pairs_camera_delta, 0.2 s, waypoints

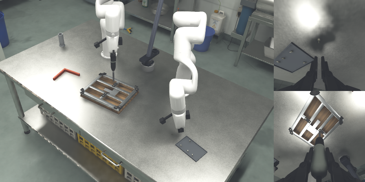R -144 -211 1679, -4 76 65, -16 -65 75, 31. L 244 207 1559, 17 73 66, -5 -66 75, 9. Camera 1989, 3 -75 -66

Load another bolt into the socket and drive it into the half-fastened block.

R: position x=+0 y=-1 z=-1 grip=-31 | L: position x=-12 y=+4 z=+4 rotation rx=+0.0 ry=-0.5 rz=-0.5 grip=+1
